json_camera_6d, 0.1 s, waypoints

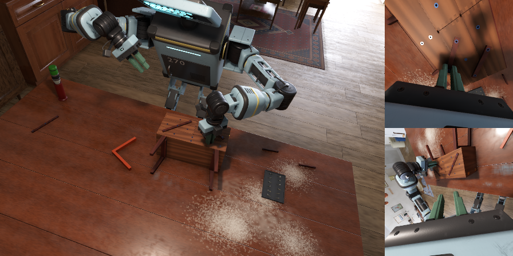R -197 -243 1088, 60 68 42, -74 28 61, 24. L 73 53 1140, -9 68 72, 86 -31 40, 9. Base. Camera 1019, 9 -68 -73
{"right": {"position": [-0.197, -0.243, 1.088], "rotation": [-0.298, 0.674, -0.676, -0.742, 0.281, 0.608], "gripper": 0.024}, "left": {"position": [0.073, 0.053, 1.140], "rotation": [-0.499, -0.659, 0.563, 0.862, -0.311, 0.399], "gripper": 0.009}, "base": [0.000, 0.000, 0.000]}

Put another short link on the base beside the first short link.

{"right": {"position": [-0.196, -0.243, 1.087], "rotation": [-0.293, 0.676, -0.675, -0.747, 0.279, 0.604], "gripper": 0.024}, "left": {"position": [0.074, 0.053, 1.139], "rotation": [-0.490, -0.663, 0.566, 0.867, -0.300, 0.399], "gripper": 0.023}, "base": [0.000, -0.001, 0.000]}
